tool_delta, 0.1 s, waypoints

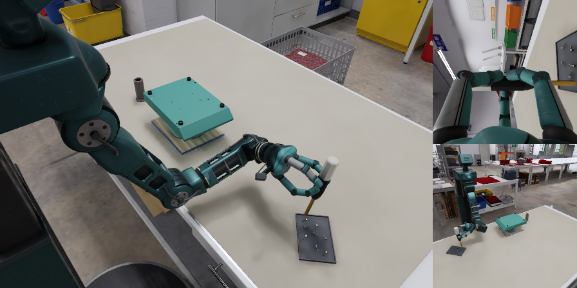R 263 635 552, 74 11 -66, 22 89 40, 20, tips 0 -12 145, 10 6 145, -27 16 152. Base. Camera 813, 0 67 74, 100 -1 0

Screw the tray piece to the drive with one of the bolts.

R491504516492503487485t500514492i478487483m541477471 B500500500
